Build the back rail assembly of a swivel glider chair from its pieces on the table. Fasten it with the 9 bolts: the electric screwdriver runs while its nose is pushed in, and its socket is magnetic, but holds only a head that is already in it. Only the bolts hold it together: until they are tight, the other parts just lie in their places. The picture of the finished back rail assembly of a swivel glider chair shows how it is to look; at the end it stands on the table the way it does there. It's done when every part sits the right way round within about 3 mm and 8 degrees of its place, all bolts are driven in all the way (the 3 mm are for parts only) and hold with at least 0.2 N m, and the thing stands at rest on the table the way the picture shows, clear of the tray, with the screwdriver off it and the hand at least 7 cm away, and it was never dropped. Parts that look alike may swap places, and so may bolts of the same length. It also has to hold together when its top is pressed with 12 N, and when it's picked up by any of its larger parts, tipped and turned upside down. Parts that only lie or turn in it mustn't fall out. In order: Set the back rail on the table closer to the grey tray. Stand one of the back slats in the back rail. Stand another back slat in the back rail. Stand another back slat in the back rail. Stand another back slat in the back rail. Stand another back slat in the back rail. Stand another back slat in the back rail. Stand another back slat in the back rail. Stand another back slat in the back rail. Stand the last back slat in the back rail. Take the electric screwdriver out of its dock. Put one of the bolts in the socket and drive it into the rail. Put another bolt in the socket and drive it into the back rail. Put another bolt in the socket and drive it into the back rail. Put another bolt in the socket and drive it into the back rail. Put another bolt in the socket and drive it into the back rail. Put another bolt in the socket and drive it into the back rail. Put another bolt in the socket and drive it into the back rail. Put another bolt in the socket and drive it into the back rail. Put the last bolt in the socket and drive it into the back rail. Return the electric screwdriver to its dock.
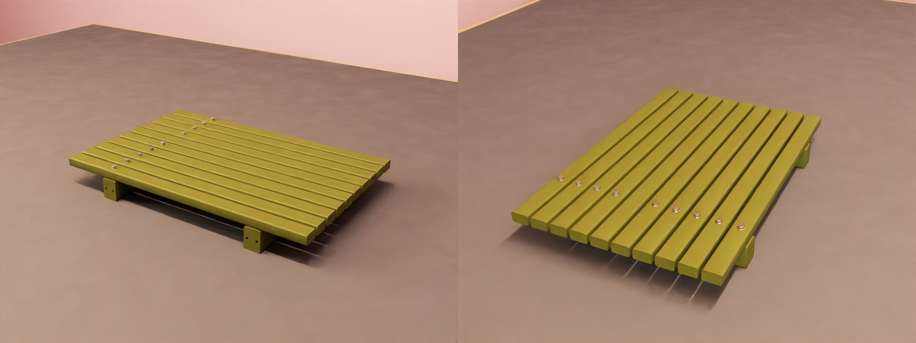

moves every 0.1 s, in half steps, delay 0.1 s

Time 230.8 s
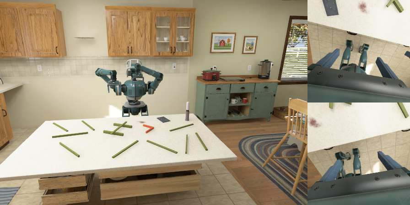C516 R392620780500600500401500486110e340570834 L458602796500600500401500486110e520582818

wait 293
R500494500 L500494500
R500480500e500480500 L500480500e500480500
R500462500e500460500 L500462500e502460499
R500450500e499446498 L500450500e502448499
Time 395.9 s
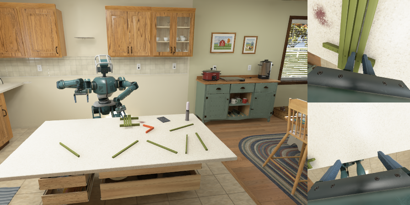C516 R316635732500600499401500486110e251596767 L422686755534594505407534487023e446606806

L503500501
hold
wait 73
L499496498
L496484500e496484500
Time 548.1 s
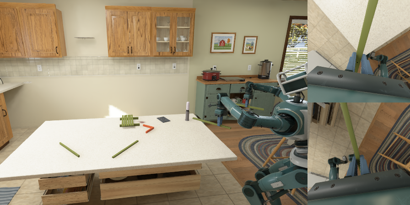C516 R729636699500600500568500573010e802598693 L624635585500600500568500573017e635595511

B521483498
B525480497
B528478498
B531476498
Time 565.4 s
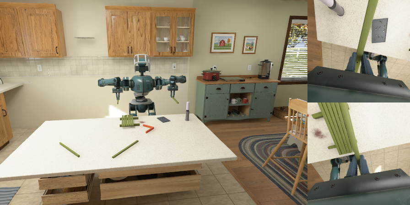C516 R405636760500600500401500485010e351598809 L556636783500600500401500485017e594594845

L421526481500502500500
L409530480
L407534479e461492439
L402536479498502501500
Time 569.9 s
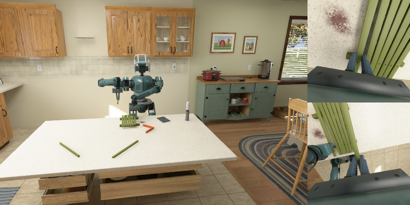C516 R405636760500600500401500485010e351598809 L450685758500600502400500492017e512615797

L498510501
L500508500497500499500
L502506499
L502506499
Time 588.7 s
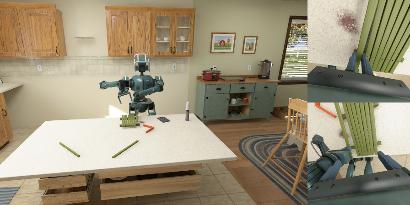C516 R424640756521598503403521486110e355603803 L455680760500600501400500492017e519612797

R415476517497500528500 L499508498
R434482510497500521500
R454490506499498516500
R473494504500500509500 L500500500499500498500
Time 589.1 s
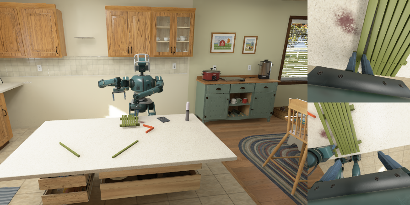C516 R407635759503600500401503486110e351601807 L455682759500600501400500492017e519612797

R487498501500500504500
hold
hold
hold
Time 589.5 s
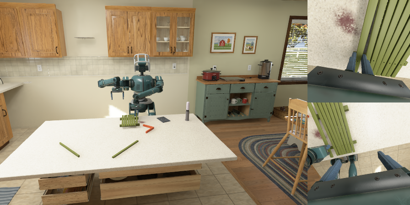C516 R405635759500600500401500486110e351601808 L455682759501600500400501492017e518612797

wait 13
L501508502501500502500
L499518503503500501500
L499520503
L498514501
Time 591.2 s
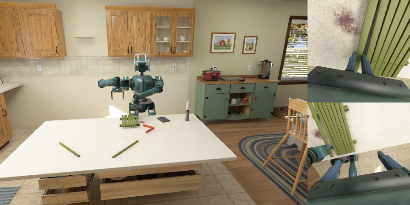C516 R405635759500600500401500485110e351601808 L455684760500600502400500492017e518614797

L500508500
L498508501
L498508501
hold
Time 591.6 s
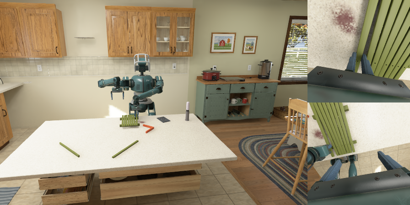C516 R405635759500600500401500485110e351601808 L455686760500600501400500492017e517615797

L501502502500502500500
L501502502
hold
L500502500500500500500
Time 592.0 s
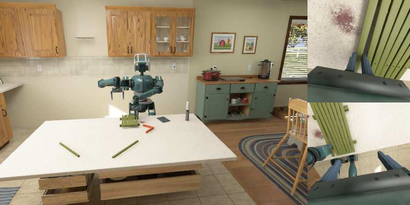C516 R405635759500600500401500486110e351601808 L455687760501600501400501492017e518615797

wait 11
L500502500500500500515
L500502500500500500506
hold
L502500499499496507500
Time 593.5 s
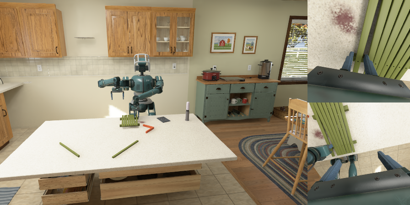C516 R405635759500600500401500486110e351601808 L455687760501600501400501492032e518615797

L503498497496490520500
L503496497496488530500
L503496497496494535500
L502494499496498535500
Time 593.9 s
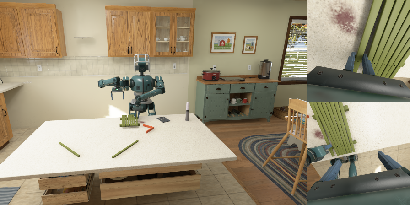C516 R405635759500600500401500485110e351601808 L455686759482598498403482486023e529617797

L501494502494500531500
L498496501497500521500
L493500499498500510500
L488502499
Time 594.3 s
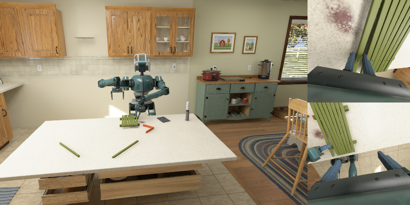C516 R405635759500600500401500485110e351601808 L455686759466594495407466487023e538620798

L486500498
L488500499
L491500500
L493500499
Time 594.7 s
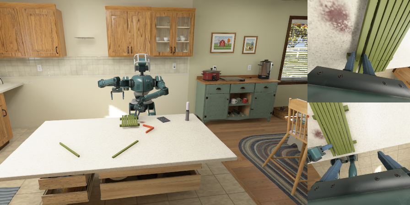C516 R405635759500600500401500486110e351601808 L453686759466594495407466487023e536620798

hold
L497500499
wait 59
L500498500
L504488500
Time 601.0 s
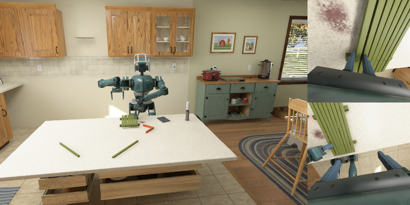C516 R405635759500600500401500486110e351601808 L452686759466594495407466487023e535620798

L510472502
L518448505
L528430509501500497500
L554432513502500495500
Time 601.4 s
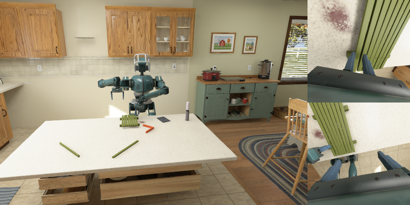C516 R405635759500600500401500485110e351601808 L455678760466594495407466487023e539615798

L580446516503500492540
L597460519503500492540
L600466522502500490540
L601468524502500490540
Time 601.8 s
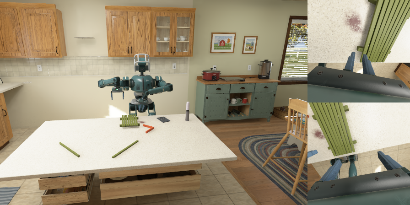C516 R405635759500600500401500485110e351601808 L472667763472596496405471486023e555608803

L601466524502500490540e573470539
L599466523502500490540
L598464521502502490540
L598464521504502489540
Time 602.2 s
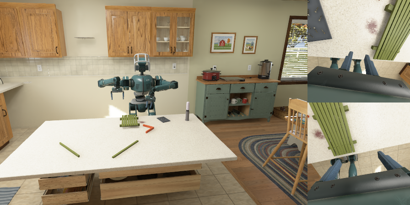C516 R405635759500600500401500486110e351600808 L493659768478598496404478486044e570602812

L600462520504500489540
L600462522502500490540
L600464520502500490540
L600466520502500490534e543482555
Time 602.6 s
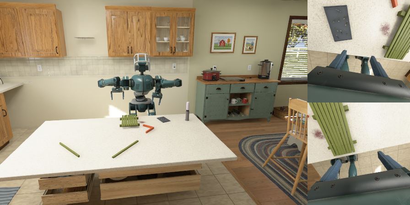C516 R405635759500600500401500486110e351600808 L514651773485599498402485486080e581599823

L597468519501500488500
L599466523501500488500
L599466525502500490500
L598466526502500490500
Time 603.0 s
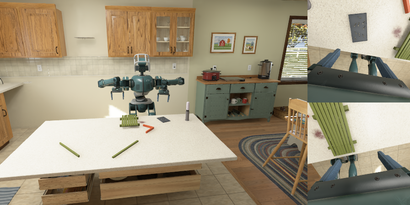C516 R405635759500600500401500485110e351601808 L535644778492600499401492486110e590597836

L590466523502500490500
L576468518502500490500
L561476514e511492530
L545484508502500495500
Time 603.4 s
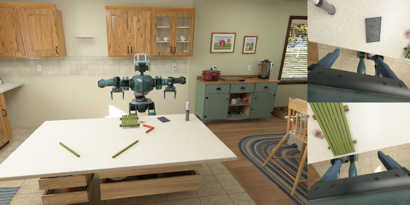C516 R405635759500600500401500485110e351601808 L554636782498600500401498486110e594596845

L528492505
L513496500
hold
L500500500
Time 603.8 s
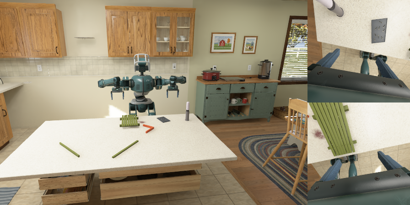C516 R405635759500600500401500486110e351601808 L558635783500600500401500486110e595596846

hold
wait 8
B499501499
B499502498
B498504496
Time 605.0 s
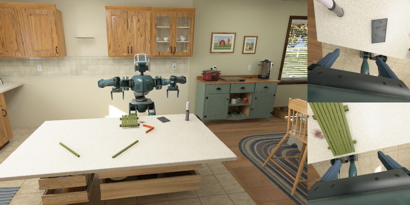C516 R405635760500600500401500486110e351601808 L558635783500600500401500486110e595596846

B497506495
B495508493
B494509492
B493511491
